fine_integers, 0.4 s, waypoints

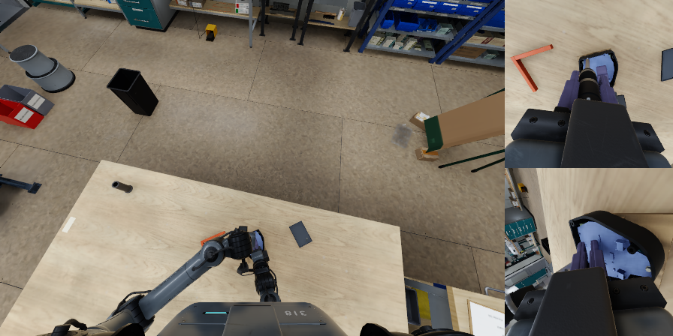R 176 -9 50, 70 19 -69, -65 -25 -72, 8. L 207 36 195, 11 -1 -99, -6 -100 0, 31. Base. Head 0 69. Camera 216 0 970, 36 0 -93, 0 -100 0
17634,-911,5043,-19866,14116,-6575,836,20696,3604,19483,31268,-993,1790,3128,0,0,0,7,12000

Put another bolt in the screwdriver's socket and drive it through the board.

17645,-951,4987,-19893,14127,-6583,1886,20696,3602,18975,31276,-992,1780,0,7,1,-4,15,12000
